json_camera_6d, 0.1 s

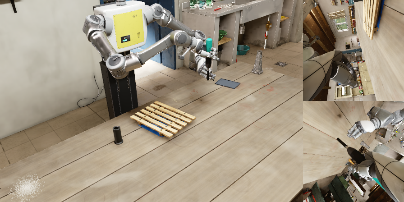R 348 -221 1371, 87 38 -30, 34 -3 94, 0, tips 25 83 119, 25 77 90, 6 49 77, -12 46 76. L 366 -132 1576, 73 60 -32, 56 -27 79, 0, tips 19 -44 121, 20 -57 122, 7 -49 68, -11 -47 60. Base. Camera 876, -7 -86 -50
{"right": {"position": [0.348, -0.221, 1.371], "rotation": [-0.350, 0.923, 0.156, 0.340, -0.030, 0.940], "gripper": 0.000, "thumb": [0.025, 0.083, 0.119], "index": [0.025, 0.077, 0.090], "middle": [0.006, 0.049, 0.077], "ring": [-0.012, 0.046, 0.076]}, "left": {"position": [0.366, -0.132, 1.576], "rotation": [-0.389, 0.753, 0.531, 0.558, -0.267, 0.786], "gripper": 0.000, "thumb": [0.019, -0.044, 0.121], "index": [0.020, -0.057, 0.122], "middle": [0.007, -0.049, 0.068], "ring": [-0.011, -0.047, 0.060]}, "base": [0.000, 0.000, 0.000]}

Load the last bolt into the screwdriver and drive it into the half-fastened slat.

{"right": {"position": [0.359, -0.230, 1.382], "rotation": [-0.353, 0.922, 0.160, 0.338, -0.033, 0.940], "gripper": 0.000, "thumb": [0.028, 0.096, 0.109], "index": [0.025, 0.075, 0.087], "middle": [0.006, 0.049, 0.074], "ring": [-0.012, 0.047, 0.073]}, "left": {"position": [0.359, -0.121, 1.554], "rotation": [-0.278, 0.749, 0.601, 0.664, -0.302, 0.684], "gripper": 0.000, "thumb": [0.017, -0.051, 0.117], "index": [0.021, -0.051, 0.119], "middle": [0.007, -0.048, 0.068], "ring": [-0.011, -0.047, 0.060]}, "base": [0.000, 0.000, 0.000]}
